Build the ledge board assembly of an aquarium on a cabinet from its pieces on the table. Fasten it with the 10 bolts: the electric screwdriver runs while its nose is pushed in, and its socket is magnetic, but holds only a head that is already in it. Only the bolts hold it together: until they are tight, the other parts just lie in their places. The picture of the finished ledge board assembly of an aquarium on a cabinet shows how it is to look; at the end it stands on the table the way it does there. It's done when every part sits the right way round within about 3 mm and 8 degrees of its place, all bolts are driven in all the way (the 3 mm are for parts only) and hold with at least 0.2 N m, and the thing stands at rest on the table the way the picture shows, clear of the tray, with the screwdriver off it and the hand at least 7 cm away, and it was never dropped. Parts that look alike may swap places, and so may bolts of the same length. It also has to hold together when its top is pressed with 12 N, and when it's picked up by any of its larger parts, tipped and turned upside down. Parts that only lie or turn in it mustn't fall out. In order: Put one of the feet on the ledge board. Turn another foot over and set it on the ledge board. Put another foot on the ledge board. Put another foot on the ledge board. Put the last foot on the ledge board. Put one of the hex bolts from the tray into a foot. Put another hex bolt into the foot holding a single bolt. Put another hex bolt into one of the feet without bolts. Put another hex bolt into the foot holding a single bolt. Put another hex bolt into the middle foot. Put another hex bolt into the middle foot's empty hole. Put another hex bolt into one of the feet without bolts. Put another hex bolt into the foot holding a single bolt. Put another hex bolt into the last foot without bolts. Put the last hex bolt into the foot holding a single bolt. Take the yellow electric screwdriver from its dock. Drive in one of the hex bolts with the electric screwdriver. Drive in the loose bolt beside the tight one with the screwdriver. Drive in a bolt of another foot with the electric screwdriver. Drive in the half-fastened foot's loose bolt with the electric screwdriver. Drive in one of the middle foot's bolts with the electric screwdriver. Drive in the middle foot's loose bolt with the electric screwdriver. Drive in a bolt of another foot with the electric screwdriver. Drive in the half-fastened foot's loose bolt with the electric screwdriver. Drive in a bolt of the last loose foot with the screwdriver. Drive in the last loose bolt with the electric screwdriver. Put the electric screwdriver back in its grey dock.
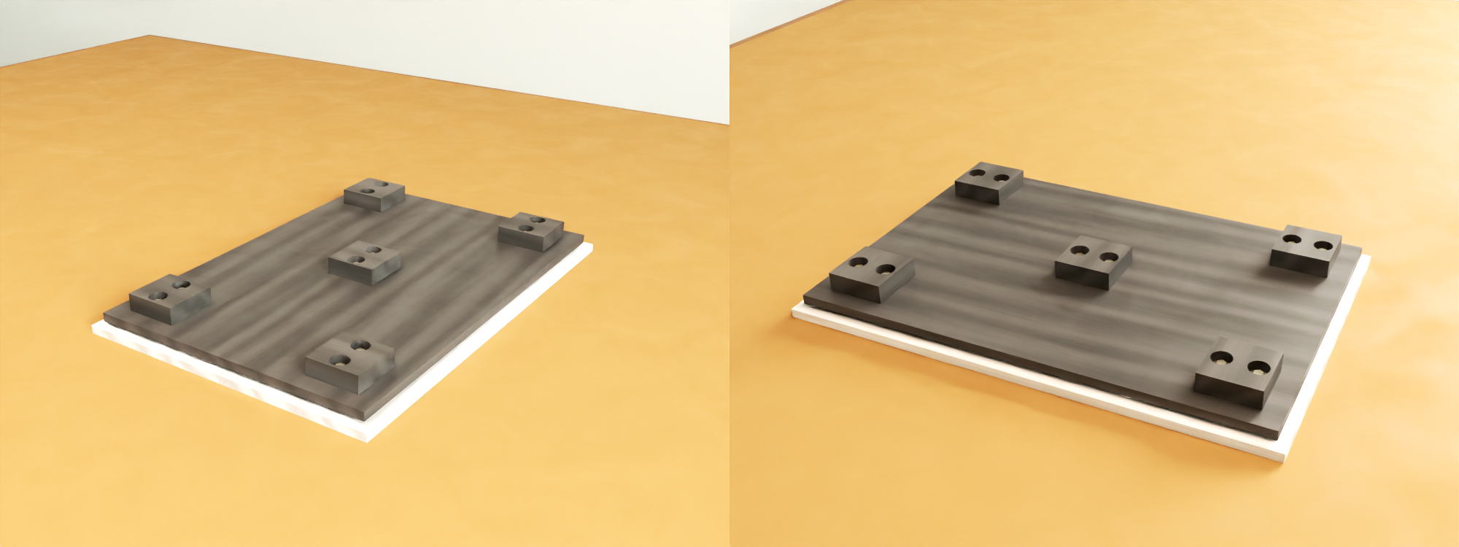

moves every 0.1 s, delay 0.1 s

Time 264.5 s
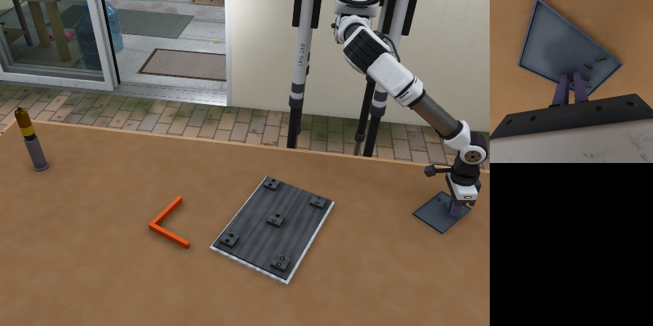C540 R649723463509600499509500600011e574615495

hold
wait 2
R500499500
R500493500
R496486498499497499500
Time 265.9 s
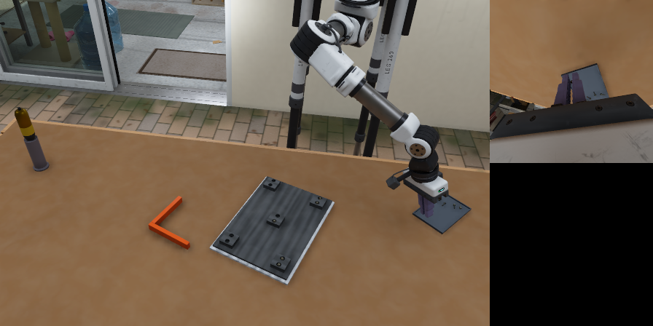C540 R621711450530595489456524586006e543615505

R450494485482471493500
R450494487481471494500
R450494488479472495500
R449495490477472495500
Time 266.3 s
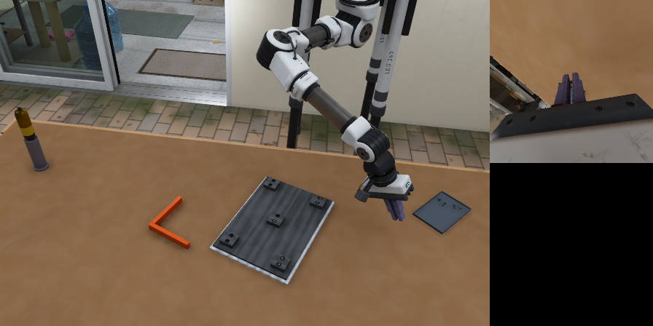C540 R600708443546587480430549551006e521627519

R449495493475472496500
R448496495474473496500
R448496498472473497500
R448497501471474498500
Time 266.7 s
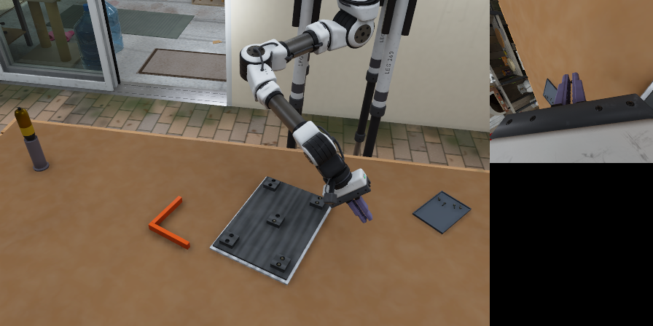C540 R578706440561574472423564500006e508645536

R449497503469476499500
R449498506468478499500
R449498509467479500500
R449499512466480501500
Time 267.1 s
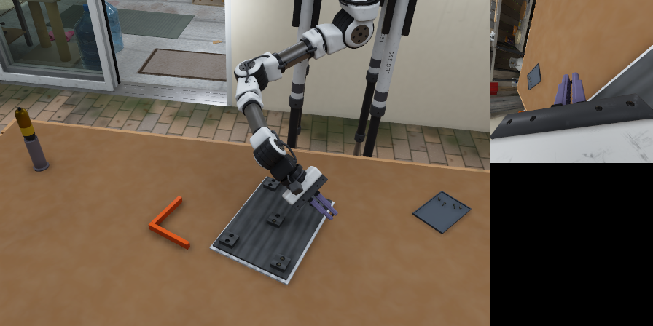C540 R556704441574558465433553447006e505664551

R450501515465482501500
R451503517465484501500
R455506518466486502500
R463510517471489502500
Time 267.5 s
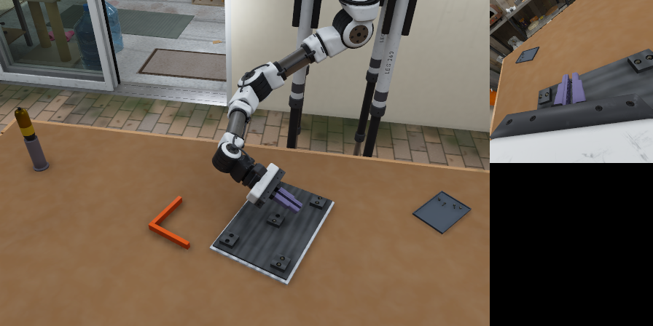C540 R535704448583539460451516414006e508678559

R476515512480493501500
R487517507489496501500
R495513502
R499509500
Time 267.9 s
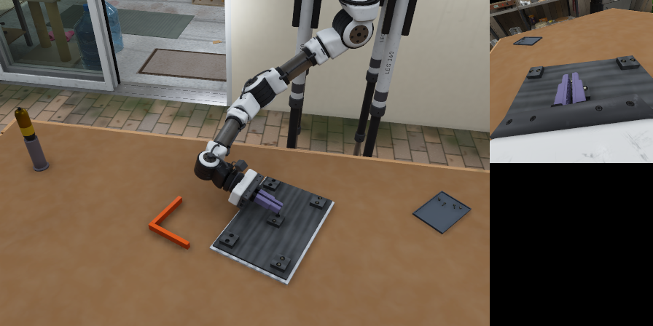C540 R525711453586529459459492409006e512684559

R500506499
R500505500
R500504500
R500503500
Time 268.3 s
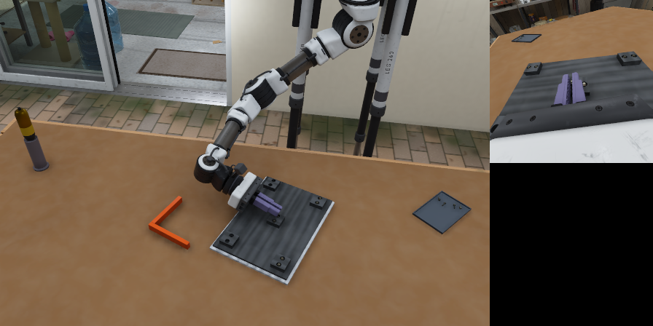C540 R525713453586529459459493409006e512684558

R500502499
hold
hold
R500501500
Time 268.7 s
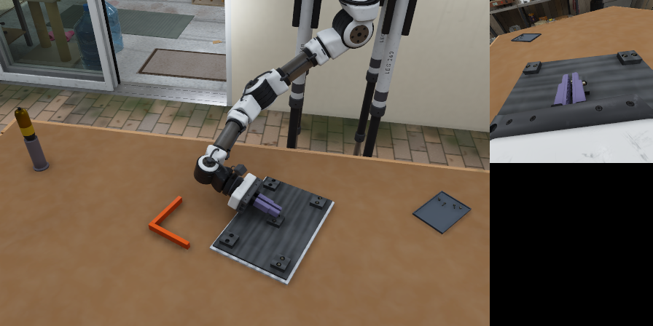C540 R525714452586529459459492409006e512684558

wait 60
R500500500500500500514
R500500500500500500506
hold
hold
hold
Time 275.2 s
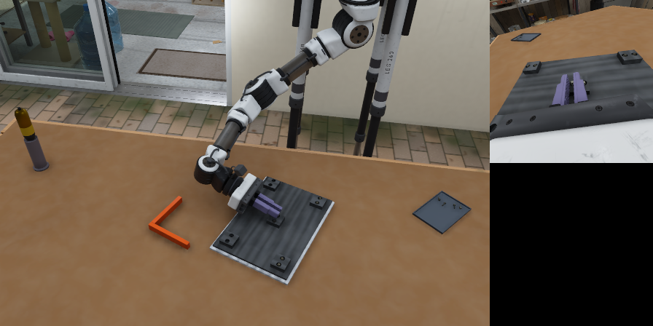C540 R525714452586529459459493409012e512684558

hold
R501499500
R501494500
R503489501500500501500
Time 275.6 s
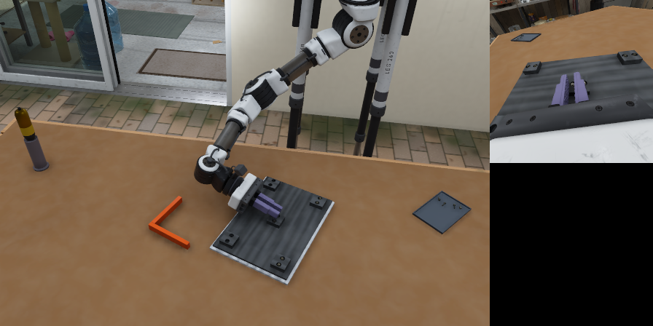C540 R526713452586529459459493409012e512684558

R512485502498499507500
R524485504496497514500
R537488506494494521500
R546493507493492526500
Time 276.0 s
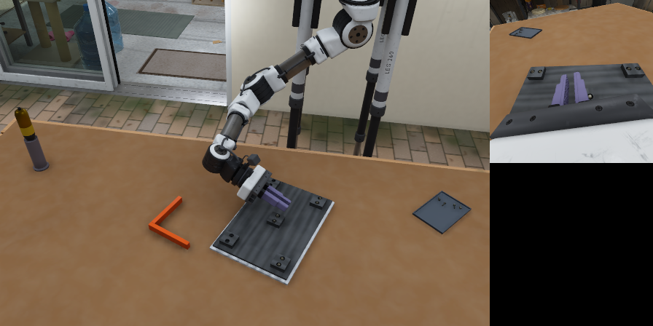C540 R533708454583540460464483408012e510684563

R550496508493491527500
R550498508494489527500
R551500508494488526500
R551501507495487525500
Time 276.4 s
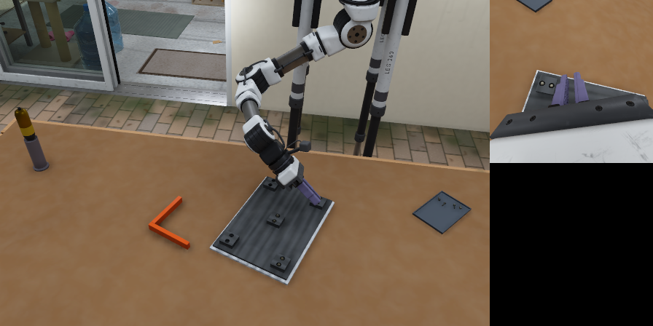C540 R554706457567566465488464408012e506678567

R551501507496485523500
R550501507496484522500
R550502507497484522500
R550501507498484521500
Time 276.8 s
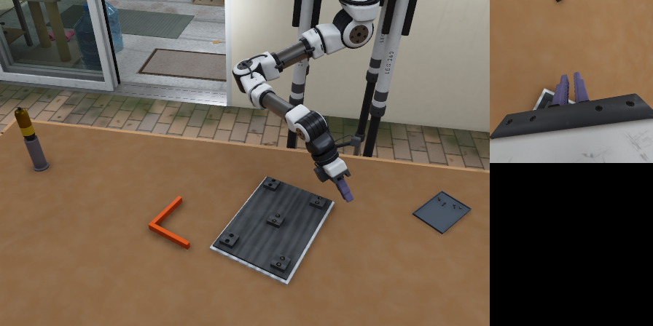C540 R575707460547584472522459412012e504667558

R551501507498483519500
R551502507499482518500e521479447
R551503507499481517500
R551504507500481516500
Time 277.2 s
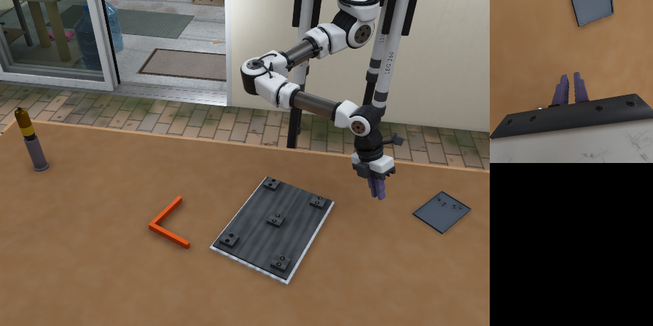C540 R597708464528594480554467422012e509656537

R551504507501481515500
R551505507501481514500
R551505507501480512500
R551506507501480511500
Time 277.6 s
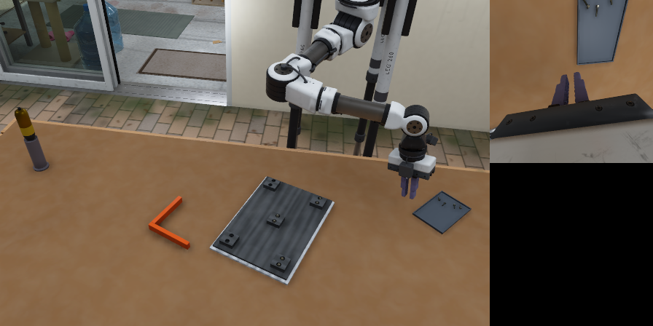C540 R621710468510599487582484445012e532646510

R552507507501480510500e554496466
R552508507502480508500
R550509507502481506500
R546511507501482505500
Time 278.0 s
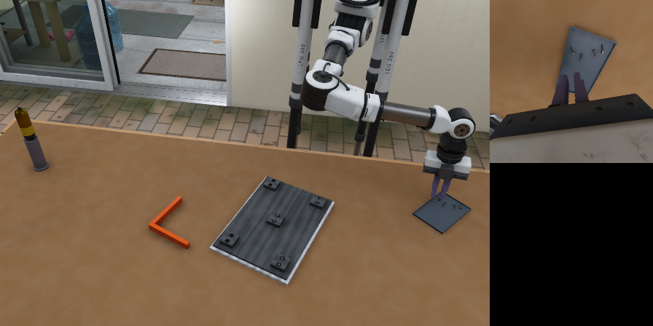C540 R641713470502600490594495467012e549645500

R534515506500487503500
R521517504500492501500
R509514501500496500500
R502510501
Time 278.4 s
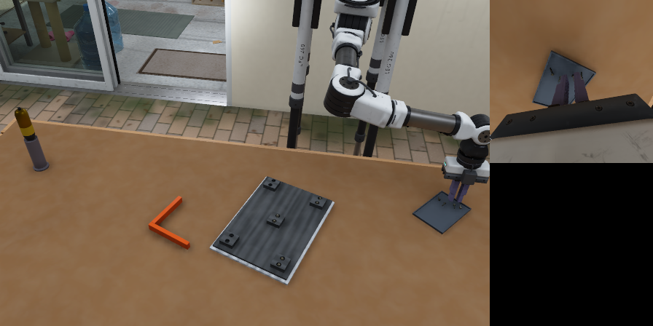C540 R653719473499600491599500484012e565647495

R499506500
R500504500
R500504499
R500504500
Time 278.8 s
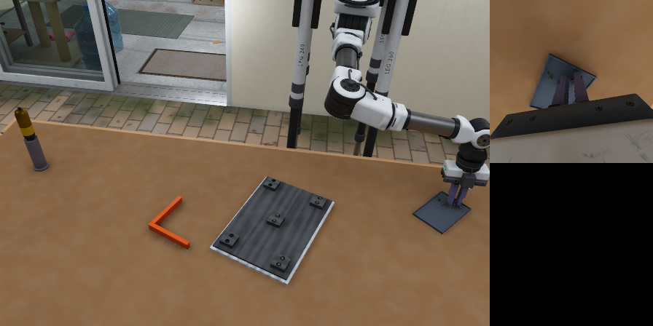C540 R653722473499600491599499485012e566648495

R500503500
hold
hold
R500502500
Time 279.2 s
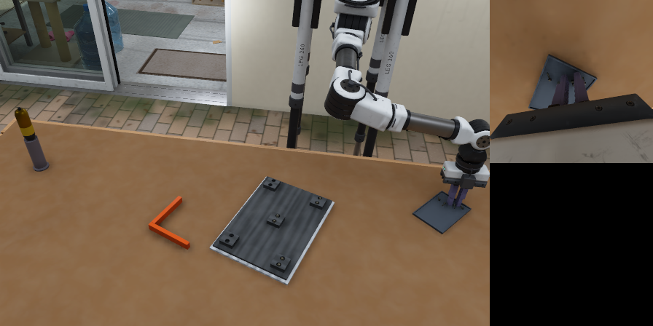C540 R653723473499600491599499485012e566649495

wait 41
R500502500500500500488
hold
hold
hold
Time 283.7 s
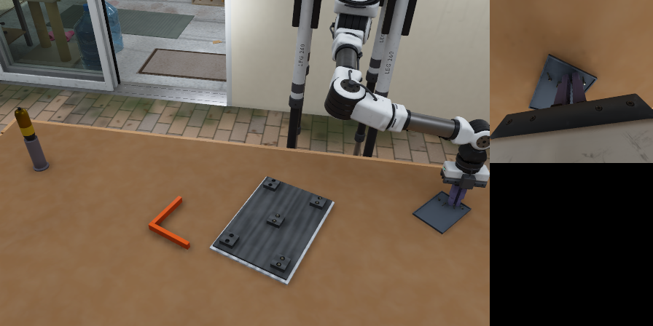C540 R653723473499600491599500485006e566649495

R500500500
R500495500
R496488499499502499500
R485482496498506498500
R473481492496511496500e466495509
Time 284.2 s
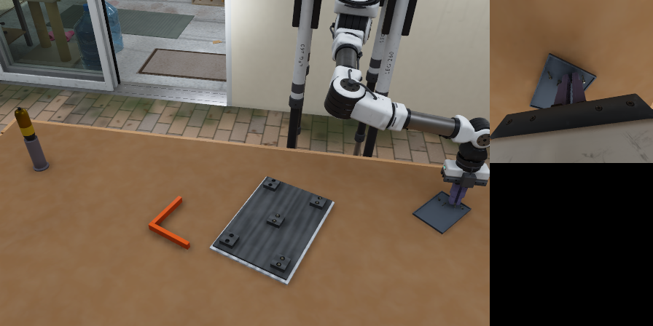C540 R653721473499600490599499484006e565647495

R461484490494515493500
R453487488493518491500
R450489487493520490500
R449492487493520489500
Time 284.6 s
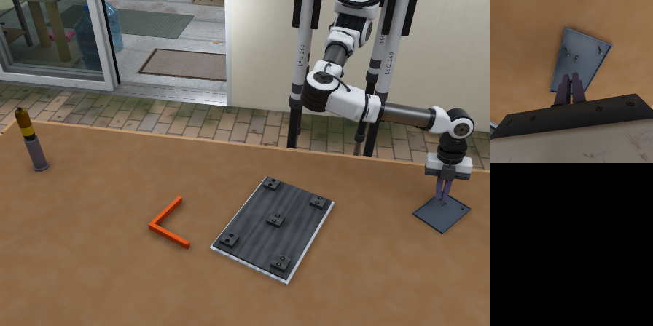C540 R638714468506598482593488464006e547646501

R449493488493520488500e447512540
R449493488494519488500
R448493488494519487500
R448494487495519486500
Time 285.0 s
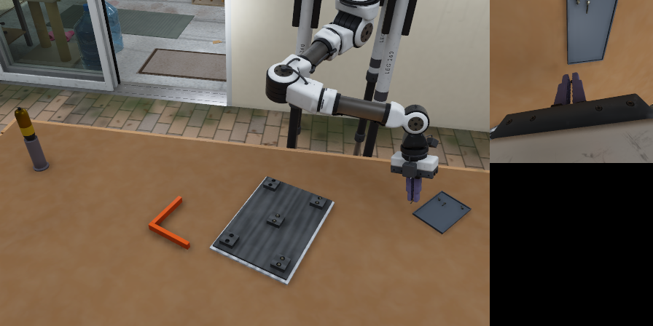C540 R616710463516594469575468441006e524649517

R448494487495519486500
R448495487496518485500e472521551
R448496486496518485500
R447496486496517484500
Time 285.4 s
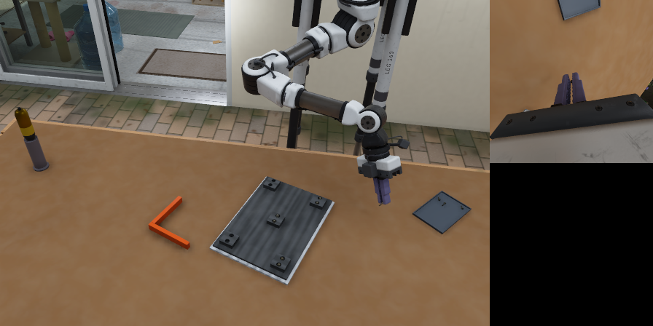C540 R594707457525587457547451427006e508656538

R448496486497517483500
R448497486498517483500
R448497486498516482500
R448498486498515482500
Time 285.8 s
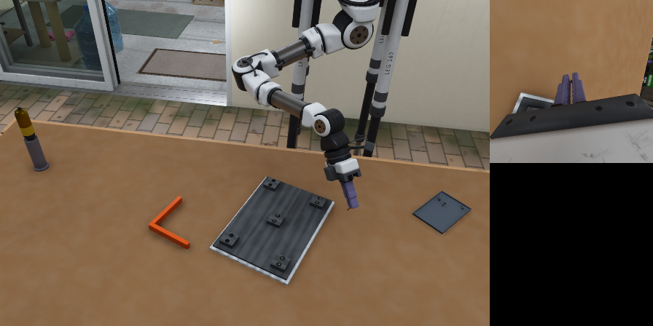C540 R572706451533578447514440421006e503665557

R448498487498515481500e504523527
R448498487499514481500
R448498487499514480500
R449499487499513480500
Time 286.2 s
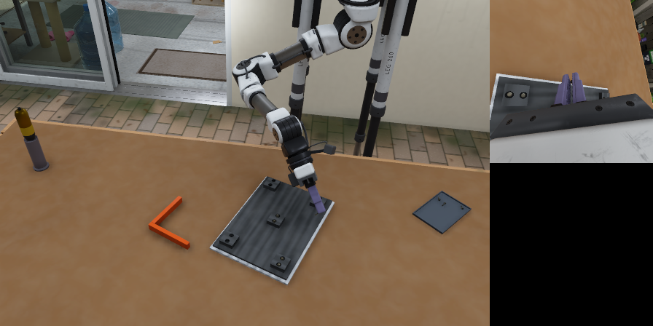C540 R550704445541566437480440423006e503674569

R449500487500512480500
R448499487500512479500
R448500487501511478500
R448501487501510478500
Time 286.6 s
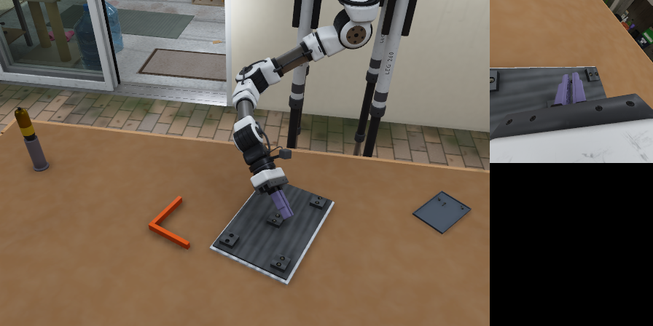C540 R528704439547553429449451429006e506680570

R448501487501510478500
R449503487501509479500
R451505487502508479500
R457509488502506482500
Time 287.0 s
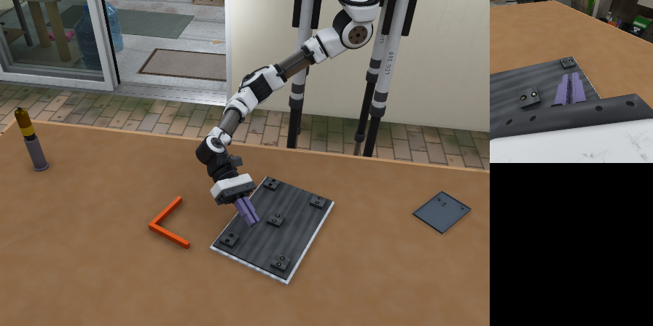C540 R505704433552538424427473437006e509682561

R470514492501504487500
R483516496500503493500
R493513498
R498509499
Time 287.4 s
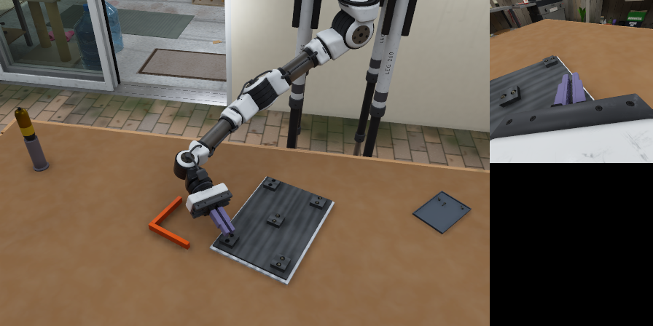C540 R492709429554528421420490441006e512679549

R500507500501500500500
R500506501
R500504500
R500504500
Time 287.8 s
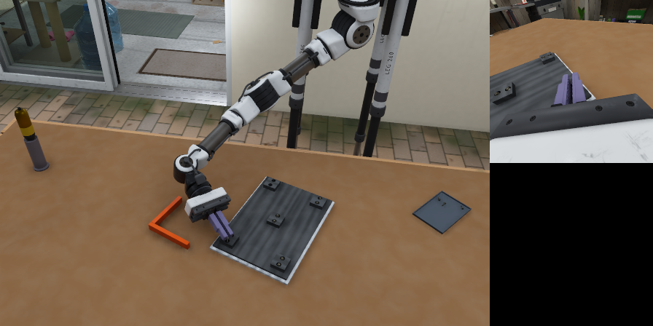C540 R491713429554529421419491442006e513679547

R500503500
R500502500
hold
hold
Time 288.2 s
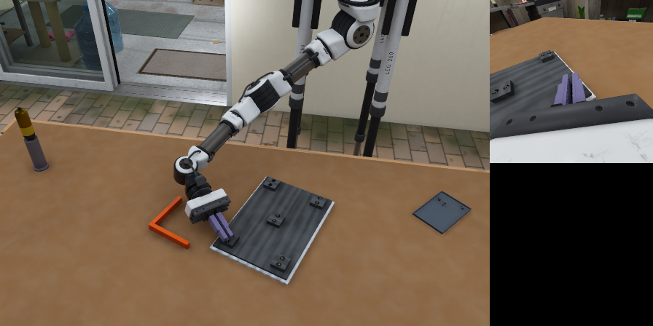C540 R491714429554529421419491442006e514679546

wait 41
R500500500500500500514
R500500500500500500506
hold
hold
hold
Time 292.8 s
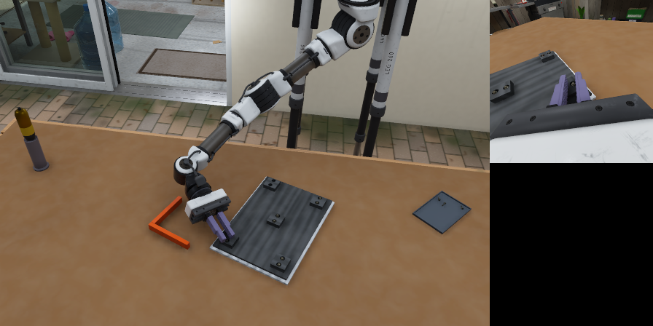C540 R491714429554529421419491442012e514679546

hold
hold
R500496500
R501491500
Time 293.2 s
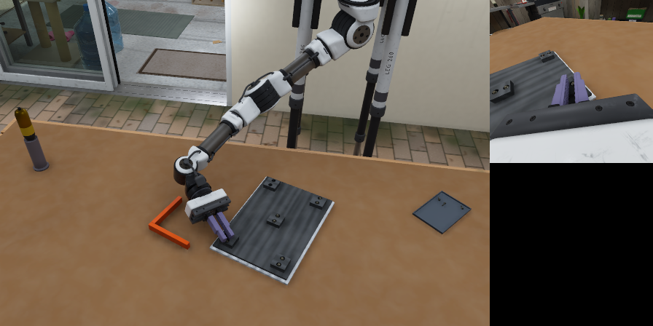C540 R491714429554529421419491442012e514679546

R508486502501499504500
R520484505503498509500
R534487509506496515500
R545492511508495519503
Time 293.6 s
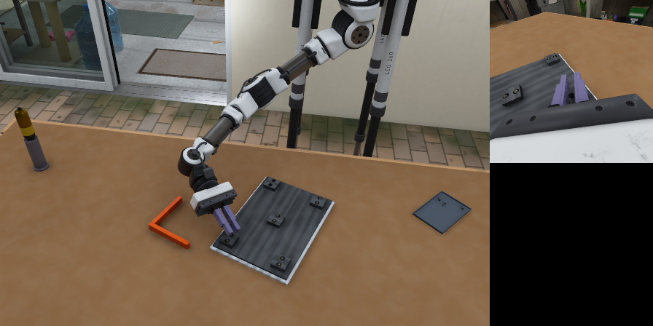C540 R497708431552536423421485440012e511680553

R550495513508493521500
R552498513508492520500
R552499513509491520500
R552499513509490519503
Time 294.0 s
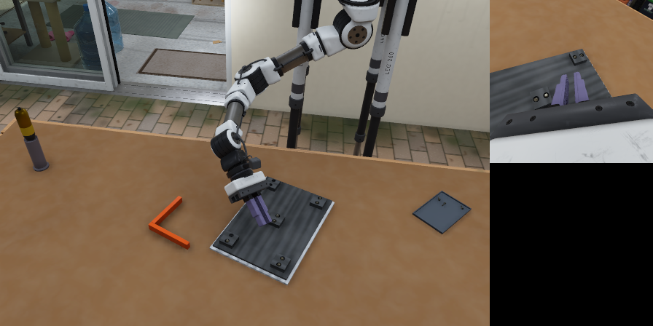C540 R521707437543562435437470429015e504673565

R552499513509489519496
R552500513509488518500
R553500513508488517500
R552501514508487515506
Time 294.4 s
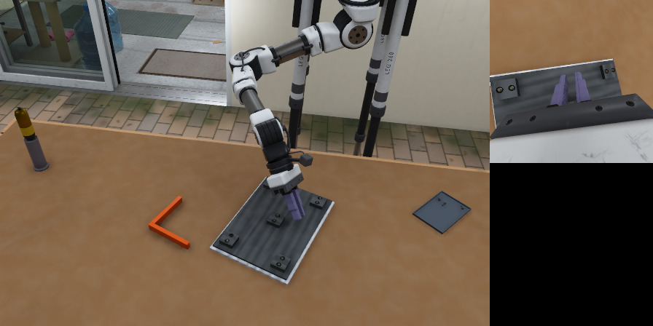C540 R540707442535578448456465417011e501662562

R553501513509487514500
R553502513509487514500e508478464
R553502513508486514500
R552502514508486512500
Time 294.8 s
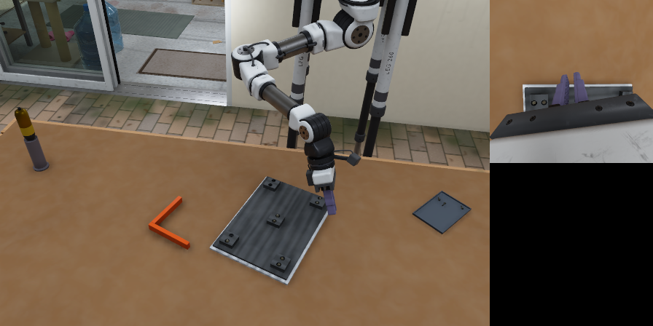C540 R563707448525590464480468407011e502651550

R552502514507486511500
R552503514507485510500
R552503513507485510500
R552502513507485509500
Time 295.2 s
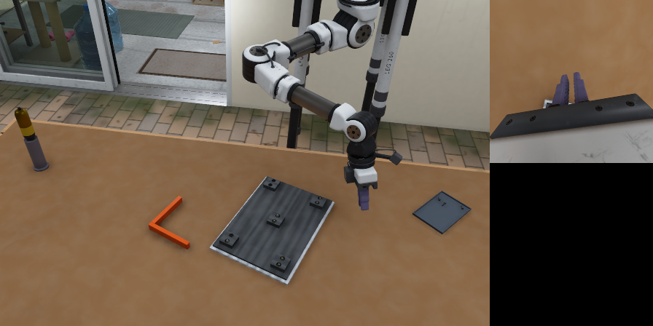C540 R585709454515596478506477403011e510644533

R552503514507485508500
R551505514507485507500
R552506513506485506500e538501465
R552505512505485505500
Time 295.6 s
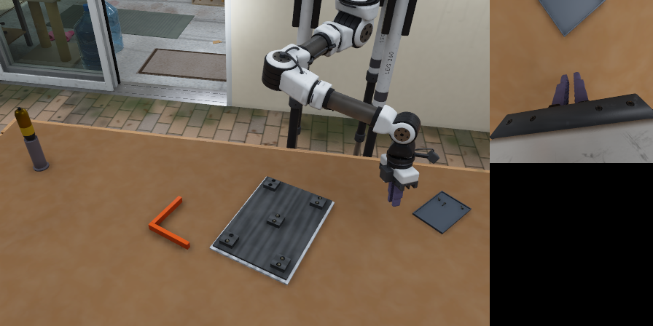C540 R607710461507599490529488405011e524640516

R552506513505485504500
R552507513505485504500
R551508513504485503500
R549510513502486502500
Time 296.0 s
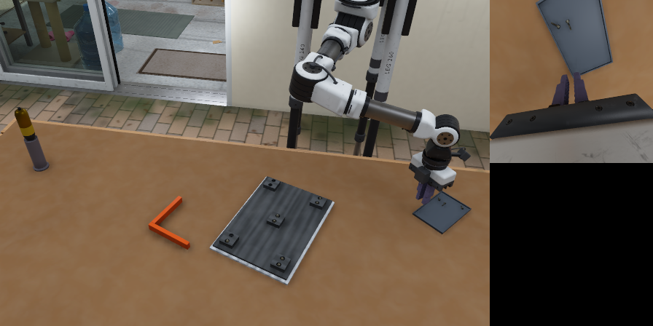C540 R629713466502600498550497413011e542641503

R539513510501489501500
R527516506501492500500
R514515503
R506511501
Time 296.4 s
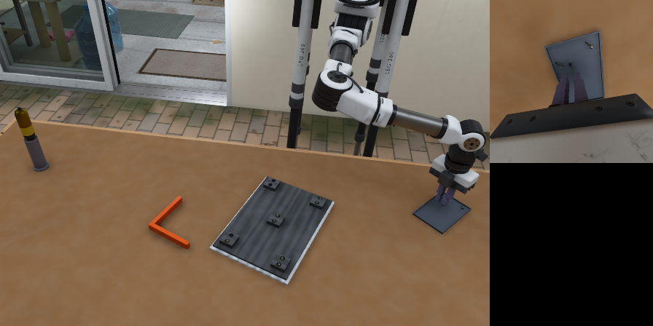C540 R644719470500600500562500422011e557643496

R501507500
R500506499500499500500
R500505499
R500504500
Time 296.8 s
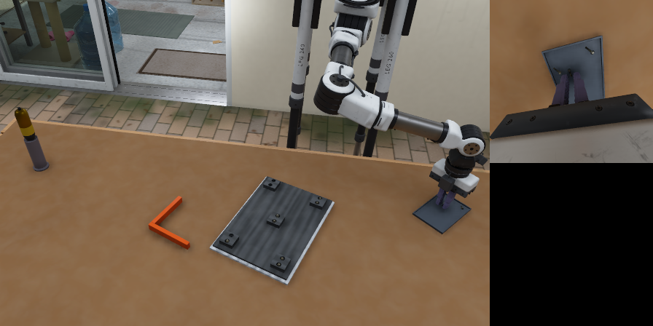C540 R644722470500600501563500422011e559646496

R500503500
R500502500
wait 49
R500501500500500500489
hold
hold
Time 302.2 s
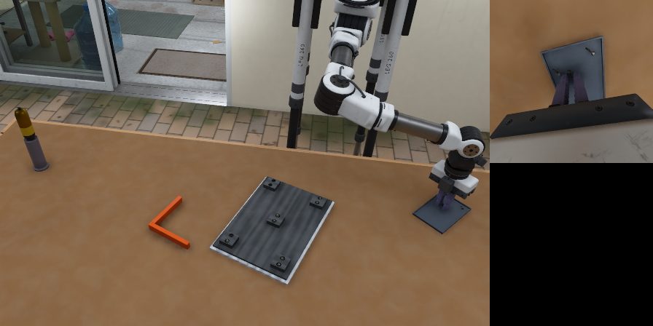C540 R644723470500600500563500422011e559646496

hold
hold
hold
R500499499
R501495498
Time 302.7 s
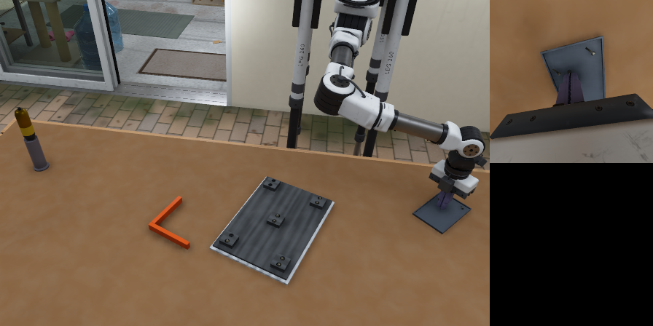C540 R644723470500600500563500422002e559646496

R502495497
R502501497
R501505498500500500515
R500504499500500500513
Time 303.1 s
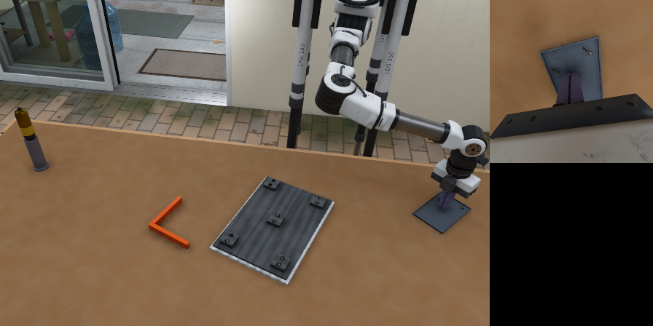C540 R645722469500600500563500422002e560646496

hold
hold
hold
hold
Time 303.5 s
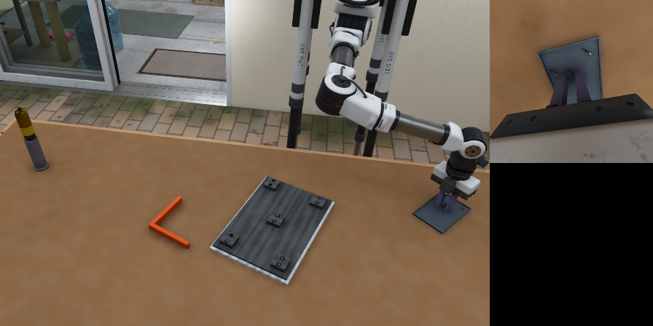C540 R645723469500600500563500422014e560646496

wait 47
R500500500500500500496
R502500502499500501500
R506499505497500503500
R509499507496500504506
R509500507496500504500
